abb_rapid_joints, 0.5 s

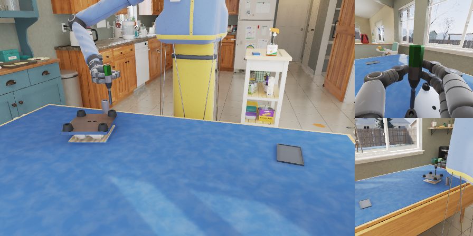R joints 20 68 -66 116 23 12 142, 676 -227 252, 69 72 -2, 72 -69 0, 25, tips 0 -22 174, 15 26 179, -15 25 178. Torso joints 857. Base. Camera 1701 439 522, -88 -28 -38, -30 95 0
MoveAbsJ [19.9,68.3,-65.8,115.9,22.9,11.6,141.6], vmax, fine, tool0;
g_MoveTo 25.0;
Set_thumb [0.0,-22.0,174.5];
Set_index [15.2,25.6,178.6];
Set_middle [-15.2,25.4,178.4];
Set_torso [857.3];
Set_base [0.0,0.0,0.0];

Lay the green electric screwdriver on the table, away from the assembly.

MoveAbsJ [29.2,68.9,-65.7,121.8,2.7,-1.6,140.8], vmax, fine, tool0;
g_MoveTo 9.9;
Set_thumb [0.0,5.5,161.1];
Set_index [15.2,0.0,168.8];
Set_middle [-15.2,0.6,168.5];
Set_base [0.0,0.1,0.0];
